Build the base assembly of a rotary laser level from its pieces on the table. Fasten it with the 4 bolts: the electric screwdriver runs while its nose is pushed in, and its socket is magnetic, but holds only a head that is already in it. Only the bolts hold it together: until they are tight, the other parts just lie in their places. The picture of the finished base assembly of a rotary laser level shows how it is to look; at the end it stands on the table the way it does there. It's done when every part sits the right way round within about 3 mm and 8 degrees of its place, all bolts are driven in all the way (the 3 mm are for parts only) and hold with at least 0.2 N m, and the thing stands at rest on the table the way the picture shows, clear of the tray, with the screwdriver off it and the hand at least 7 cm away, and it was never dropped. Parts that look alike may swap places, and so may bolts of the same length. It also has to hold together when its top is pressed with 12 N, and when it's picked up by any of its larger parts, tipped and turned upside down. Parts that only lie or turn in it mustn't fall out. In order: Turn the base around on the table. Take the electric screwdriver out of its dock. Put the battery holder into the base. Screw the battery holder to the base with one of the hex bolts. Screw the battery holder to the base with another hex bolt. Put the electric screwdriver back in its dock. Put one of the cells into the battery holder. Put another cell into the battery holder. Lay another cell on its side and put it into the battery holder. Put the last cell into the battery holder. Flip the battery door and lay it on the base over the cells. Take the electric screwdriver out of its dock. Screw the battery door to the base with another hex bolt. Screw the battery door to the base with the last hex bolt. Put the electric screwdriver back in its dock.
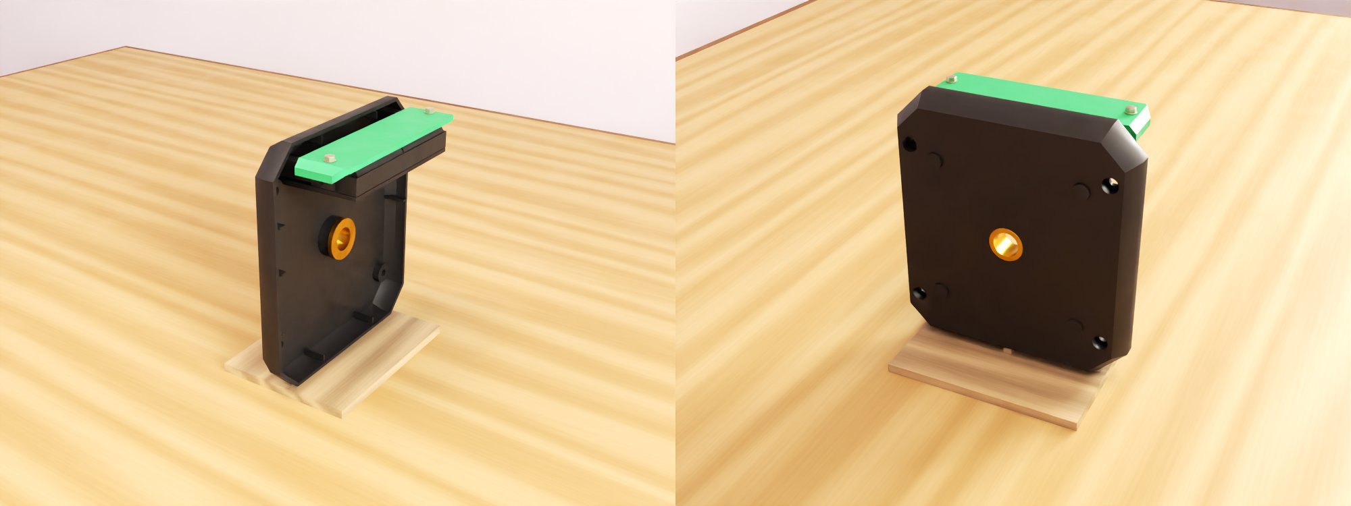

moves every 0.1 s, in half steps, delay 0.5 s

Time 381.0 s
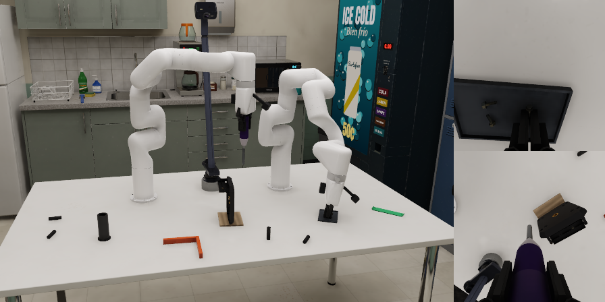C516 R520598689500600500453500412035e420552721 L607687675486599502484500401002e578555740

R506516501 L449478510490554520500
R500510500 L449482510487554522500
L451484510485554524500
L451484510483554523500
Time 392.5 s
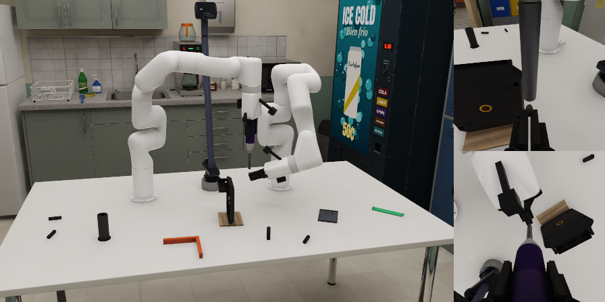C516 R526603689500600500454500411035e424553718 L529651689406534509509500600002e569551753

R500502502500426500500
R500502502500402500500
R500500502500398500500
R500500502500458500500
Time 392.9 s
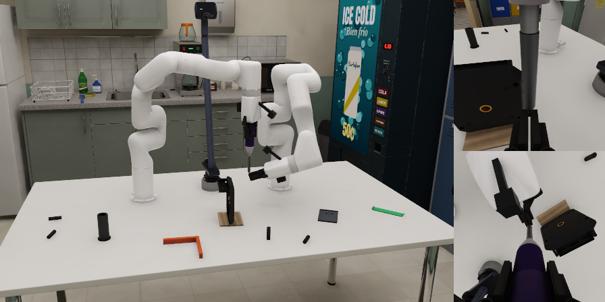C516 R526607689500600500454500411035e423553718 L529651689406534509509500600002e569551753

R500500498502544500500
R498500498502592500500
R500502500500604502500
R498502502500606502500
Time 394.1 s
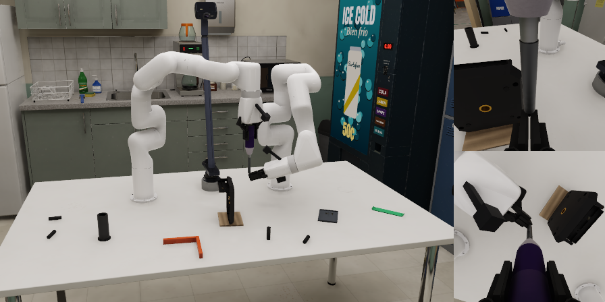C516 R525608689500600500417500444035e423552719 L528651689406534509510500600002e569551753

hold
R498502500502500500500
hold
hold
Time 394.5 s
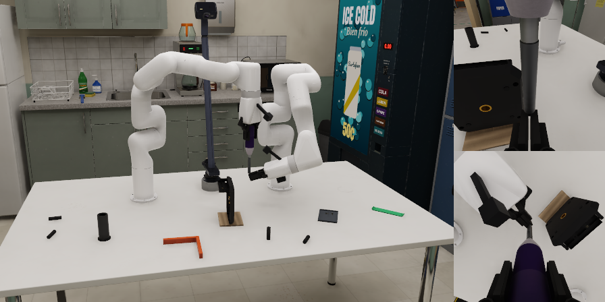C516 R526608689500600500432500426035e423552719 L529651689406534509509500600002e569551753

hold
hold
hold
hold
hold
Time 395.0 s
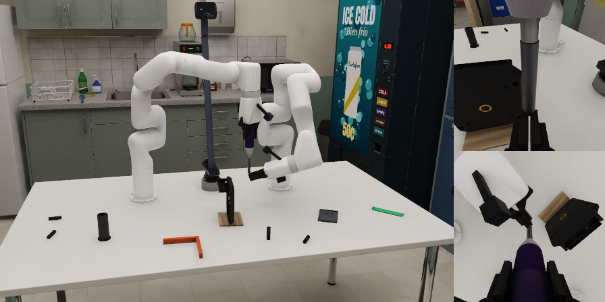C516 R525608689500600500433500426035e423552719 L528651689406534509510500600002e569551753

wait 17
R500500500
R500496500
R498490500500500500500
hold
R498496500
R500498500500532500500
R498500500500576500500
R498498500502600500500
R498498500502602500500
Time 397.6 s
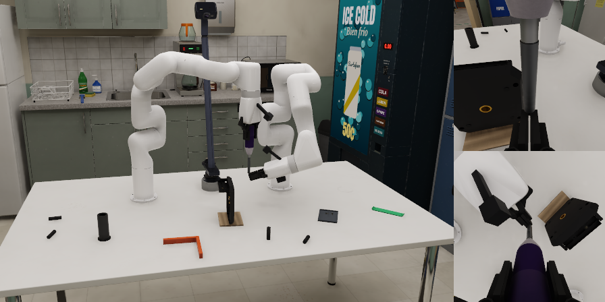C516 R525607689500600499433500426035e423552719 L528650689406534509510500600002e569551753

R500498500500540502500
R502500502500454502500
R500500500500408500500
R502500500502396500500 L500500500
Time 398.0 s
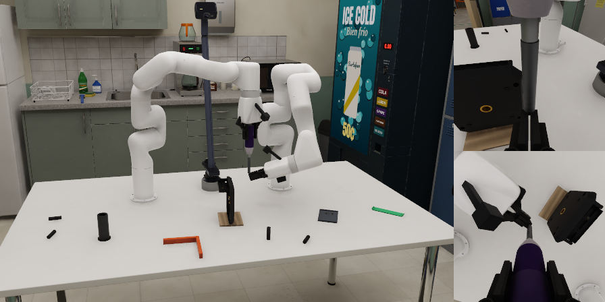C516 R525607689501600499416500446035e422552719 L529651689406534509509500600002e569551753

R502496500500394498500
R500498500500514500500 L500500500
hold
hold
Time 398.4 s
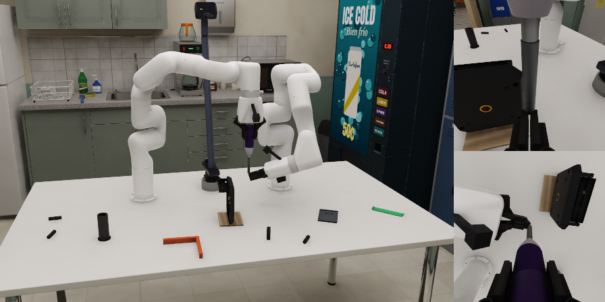C516 R525608689500600499405499469035e422552719 L529651689406534509509500600000e569551753

hold
hold
hold
hold
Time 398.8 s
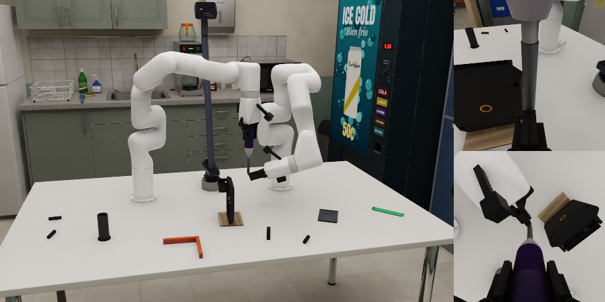C516 R525608689500600500426500432035e422552719 L529651689406534509509500600000e569551753

hold
hold
hold
hold
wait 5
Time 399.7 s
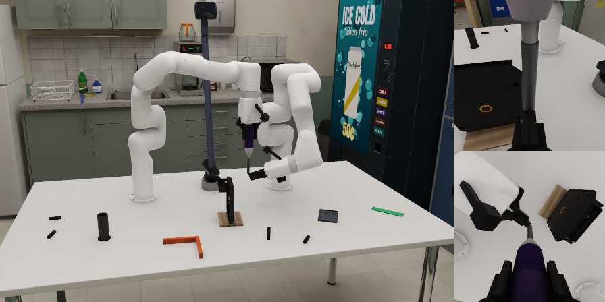C516 R525608689500600500420499440035e423552719 L529651689406534509509500600000e569551753

hold
hold
hold
hold
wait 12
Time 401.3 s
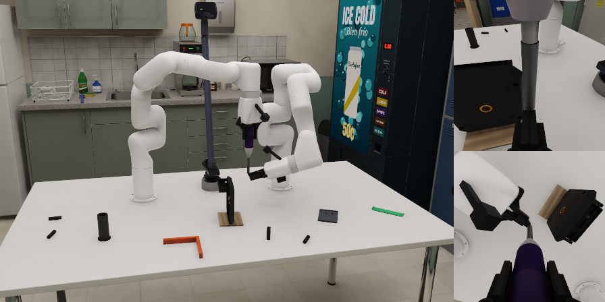C516 R525608689500600500420499440035e423552719 L529651689406534509509500600000e569551753

hold
hold
hold
hold
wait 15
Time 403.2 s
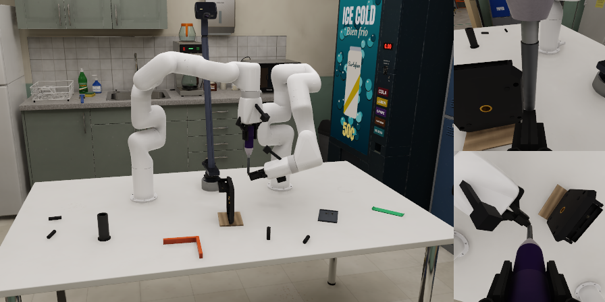C516 R525608689500600500420499440035e423552719 L529651689406534509509500600000e569551753

hold
hold
hold
hold
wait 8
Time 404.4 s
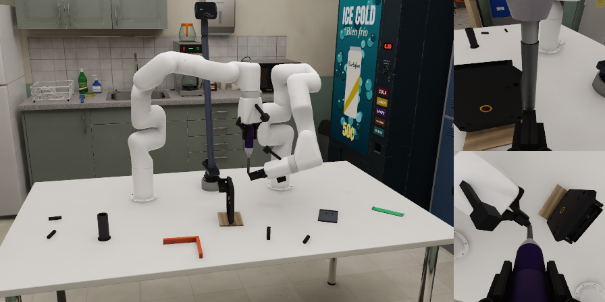C516 R525608689500600500420499440035e423552719 L529651689406534509509500600000e569551753

hold
hold
hold
hold
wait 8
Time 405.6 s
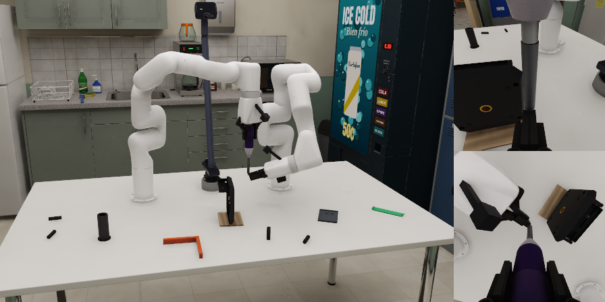C516 R525608689500600500420499440035e423552719 L529651689406534509509500600000e569551753

hold
hold
hold
hold
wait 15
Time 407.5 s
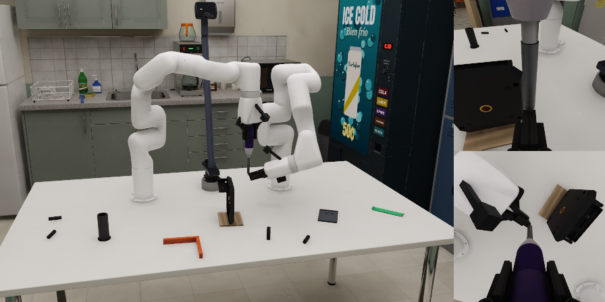C516 R525608689500600500420499440035e423552719 L529651689406534509509500600000e569551753

hold
hold
hold
hold
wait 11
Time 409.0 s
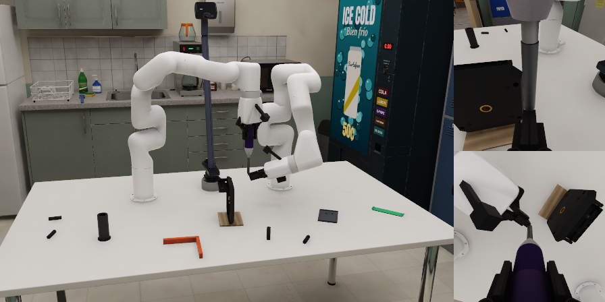C516 R525608689500600500420499440035e423552719 L529651689406534509509500600000e569551753

hold
hold
hold
hold
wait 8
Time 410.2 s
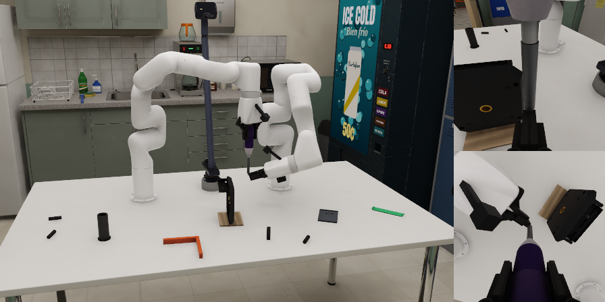C516 R525608689500600500420499440035e423552719 L529651689406534509509500600000e569551753

hold
hold
hold
hold
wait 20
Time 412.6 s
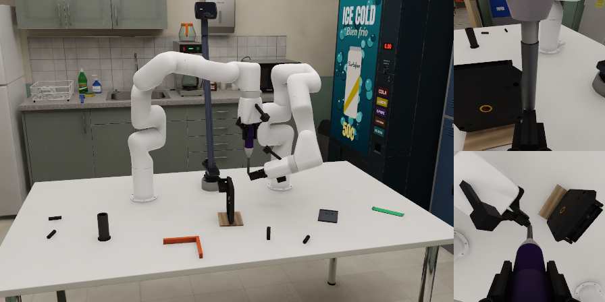C516 R525608689500600500420499440035e423552719 L529651689406534509509500600000e569551753

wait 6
R500498500
hold
hold
hold
hold
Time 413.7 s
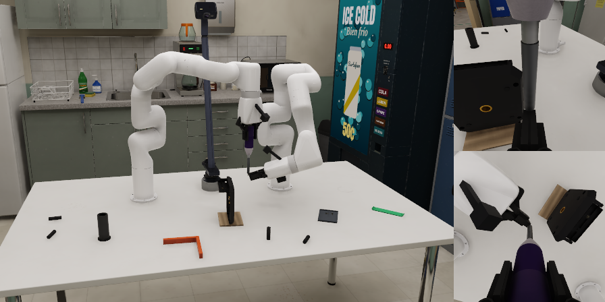C516 R525608689500600500420499440035e423552719 L529651689406534509509500600000e569551753

hold
hold
hold
hold
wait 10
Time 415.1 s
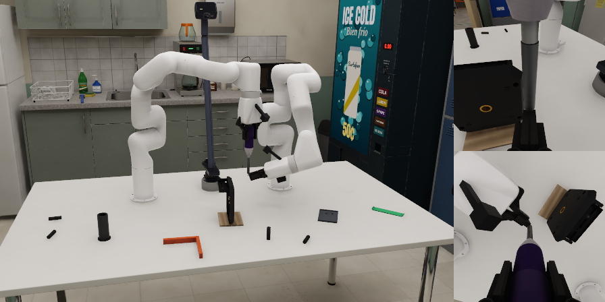C516 R525608689500600500420499440035e422552719 L529651689406534509509500600000e569551753

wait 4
L502500500
L504498501
R500496500 L504498499
R500494500 L504498499500500500514
R500486500 L508498500500500500509
R500480500 L510496500
R500476500 L510496500
R496476497 L507494495
R478482485500494500500 L492484478501498496500
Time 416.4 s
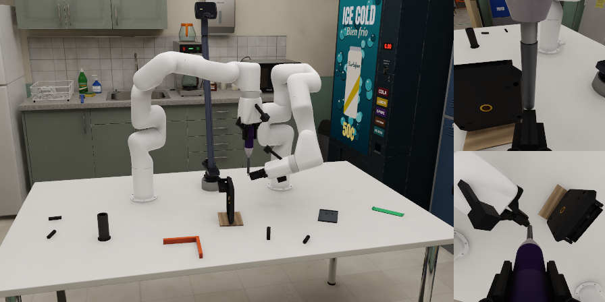C516 R525608689500600500420499440035e422552719 L529650689406534509509500600000e569551753

R455488472500490500500 L474476458500496490500
R438490463500486500500 L460468443498494487500
R428486461500482500500 L454464436499492485500
R426488461502484500500 L451462429499490485500
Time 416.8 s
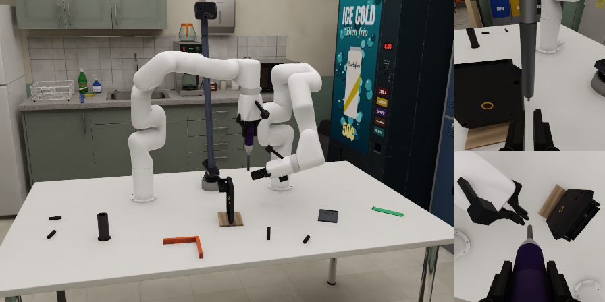C516 R525604689500600500420500440035e423552719 L531650689406534509509500600008e569551753

R432490462502486502500 L452464427499490485500
R441494468500486502500 L453470429499490485500
R453492472500488500500 L454482436498490487500
R471508482500492500500 L460500447500492490500
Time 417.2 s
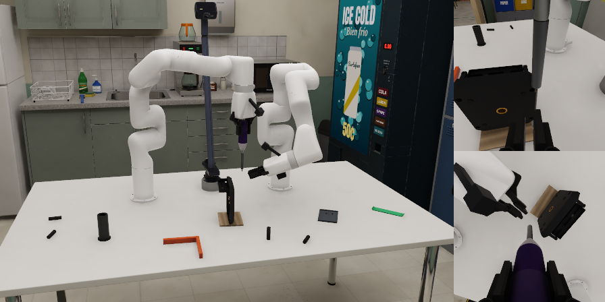C516 R516602684500600499425500434035e417551722 L527645681408539506507500600008e568551755

R484522489 L461512460500494492500
R496518499 L470524476
L477528491498498498500
L488522500
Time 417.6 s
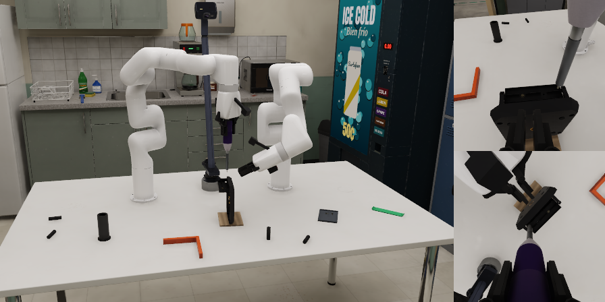C516 R502600676500600500433500425035e410550728 L516637665413549500500500600008e566551755

hold
hold
hold
hold
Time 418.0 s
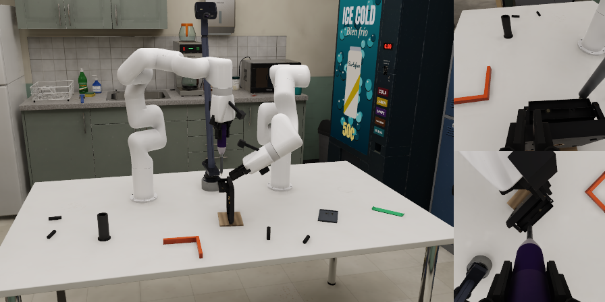C516 R497603673500600500436500423035e408550730 L508639656416554497496500600008e565552749

hold
hold
hold
hold
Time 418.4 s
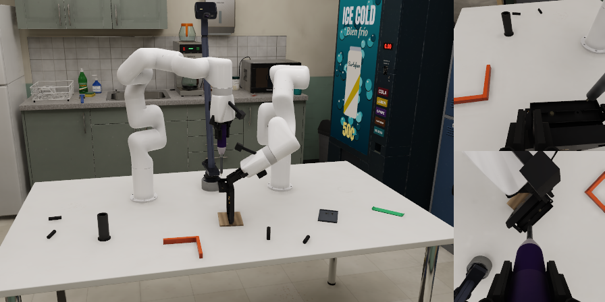C516 R497603673500600500436500423035e407550730 L506642656416554496496500600008e565552748

hold
hold
hold
hold
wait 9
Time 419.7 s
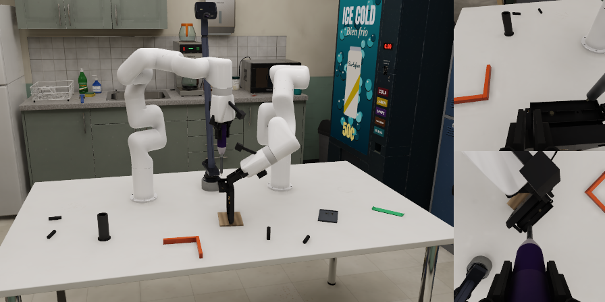C516 R497603673500600500436500423035e408550730 L507642656416554496496500600008e565552748

hold
hold
hold
hold
hold
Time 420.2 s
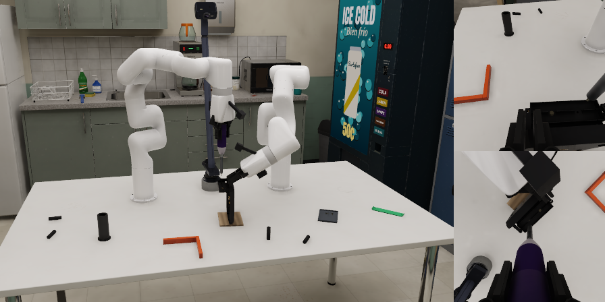C516 R497603673500600500436500423035e408550730 L507642656416554496496500600008e565552748

hold
hold
hold
hold
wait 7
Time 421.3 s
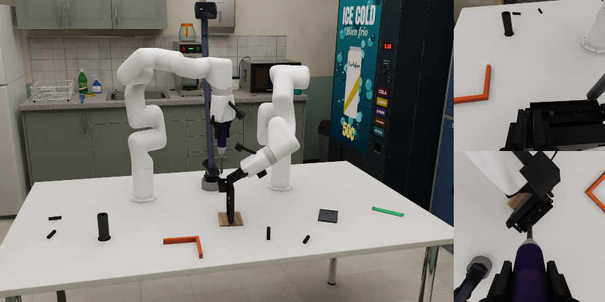C516 R497603673500600500436500423035e408550730 L507642656416554496496500600008e565552748

hold
hold
hold
hold
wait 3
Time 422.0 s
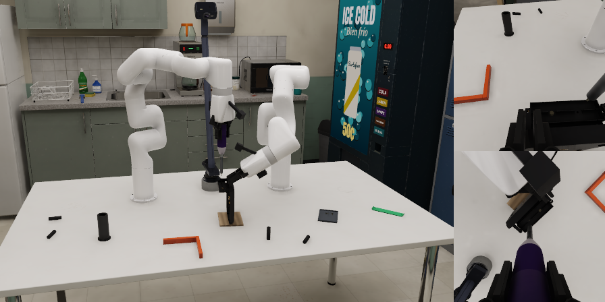C516 R497603673500600500436500423035e408550730 L507642656416554496496500600008e565552748

hold
hold
hold
hold
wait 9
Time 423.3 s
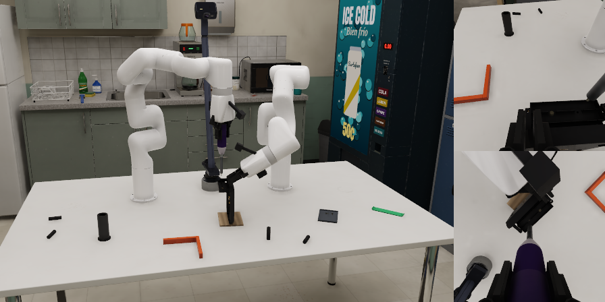C516 R497603673500600500436500423035e408550730 L507642656416554496496500600008e565552748

hold
hold
hold
hold
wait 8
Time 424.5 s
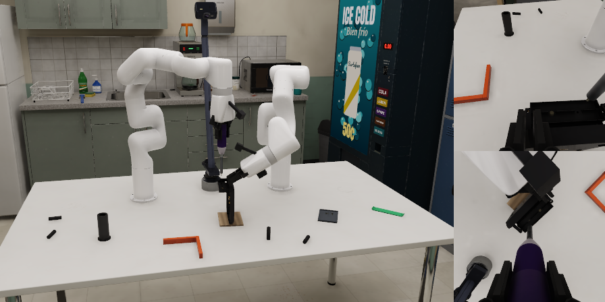C516 R497603673500600500436500423035e408550730 L507642656416554496496500600008e565552748

hold
hold
hold
hold
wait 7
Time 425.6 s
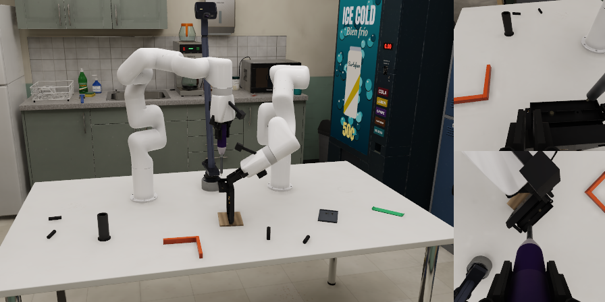C516 R497603673500600500436500423035e408550730 L507642656416554496496500600008e565552748

hold
hold
hold
hold
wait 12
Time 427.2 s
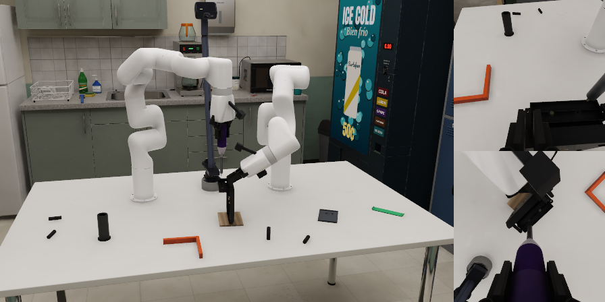C516 R497603673500600500436500423035e408550730 L507642656416554496496500600008e565552748

hold
hold
hold
hold
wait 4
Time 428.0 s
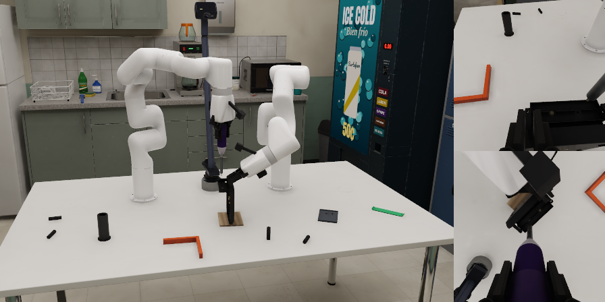C516 R497603673500600500436500423035e408550730 L507642656416554496496500600008e565552748

hold
hold
hold
hold
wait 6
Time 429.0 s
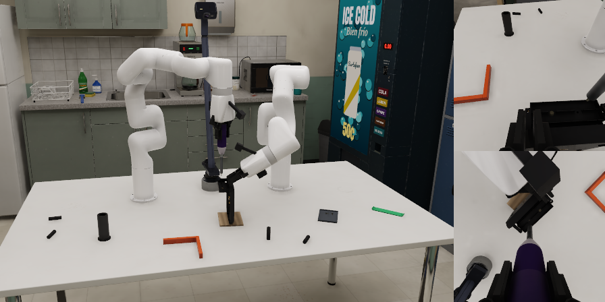C516 R497603673500600500436500423035e408550730 L507642656416554496496500600008e565552748

hold
hold
hold
hold
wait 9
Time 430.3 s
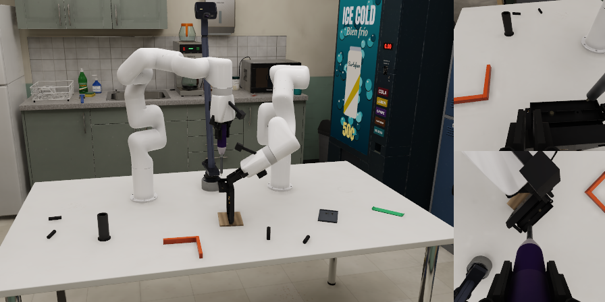C516 R497603673500600500436500423035e408550730 L507642656416554496496500600008e565552748

hold
hold
hold
hold
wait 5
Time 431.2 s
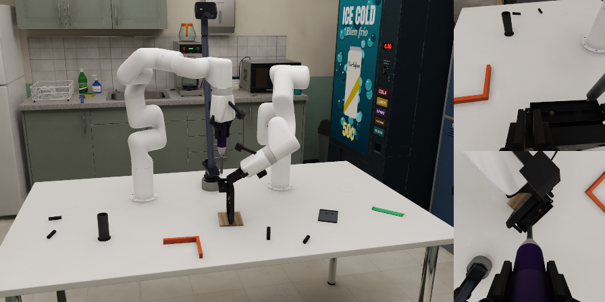C516 R497603673500600500436500423035e408550730 L507642656416554496496500600008e565552748

hold
hold
hold
hold
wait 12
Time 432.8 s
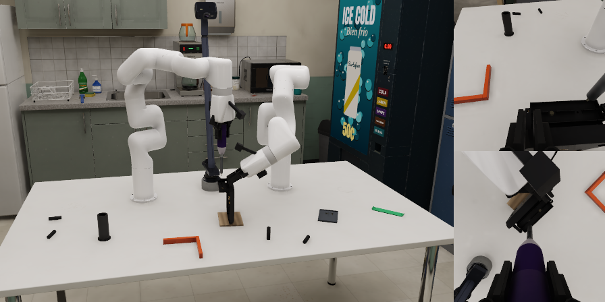C516 R497603673500600500436500423035e408550730 L507642656416554496496500600008e565552748

hold
hold
hold
hold
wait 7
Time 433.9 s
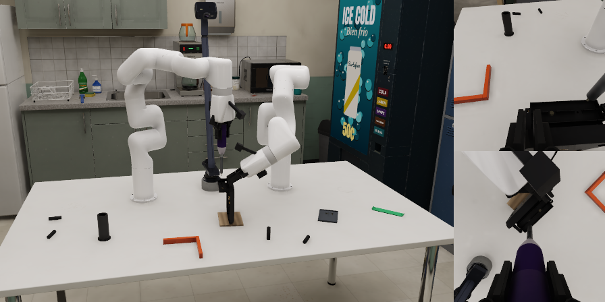C516 R497603673500600500436500423035e408550730 L507642656416554496496500600008e565552748

hold
hold
hold
hold
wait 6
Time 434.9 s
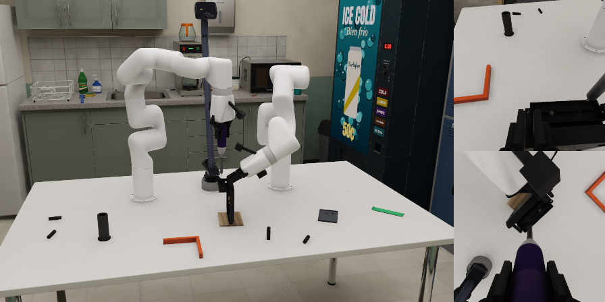C516 R497603673500600500436500423035e408550730 L507642656416554496496500600008e565552748

hold
hold
hold
hold
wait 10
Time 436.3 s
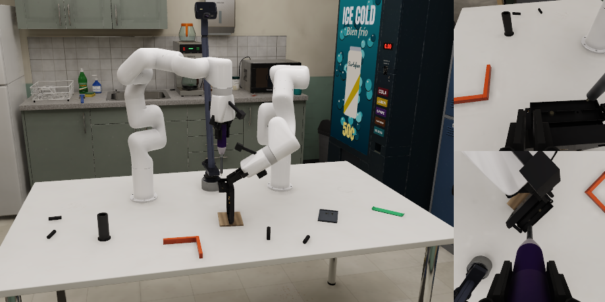C516 R497603673500600500436500423035e408550730 L507642656416554496496500600008e565552748

hold
hold
hold
hold
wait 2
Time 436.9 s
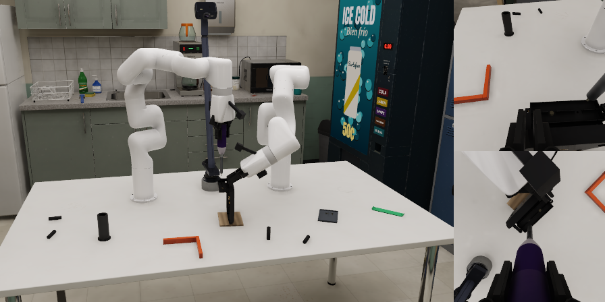C516 R497603673500600500436500423035e408550730 L507642656416554496496500600008e565552748

hold
hold
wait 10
R500500500
R500506500
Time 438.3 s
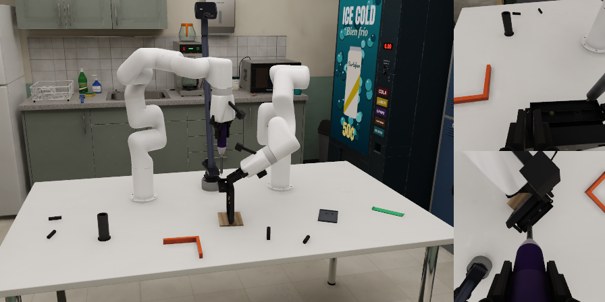C516 R497603673500600500436500423035e408550730 L507642656416554496496500600008e565552748

R500510500
R500510502
R498508502
R500510502500500498500
R500510500
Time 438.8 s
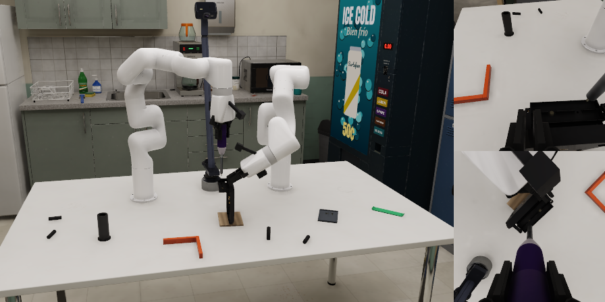C516 R498603673500600500436500423035e407550730 L507642656416554496496500600008e565552748

R500510500
R500508500
R500506500
R500508500
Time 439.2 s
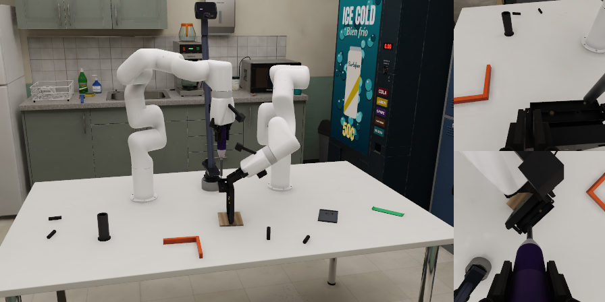C516 R497606674500600500436500423035e407550730 L507642656416554496496500600008e565552748

R500508500
R500510500
R500508500
R500506500
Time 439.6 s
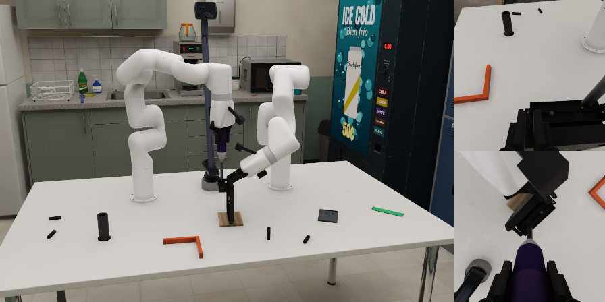C516 R497608674501600500436501423035e407550731 L507642656416554496496500600008e565552748

R498504500
R498502500
R500502498
hold
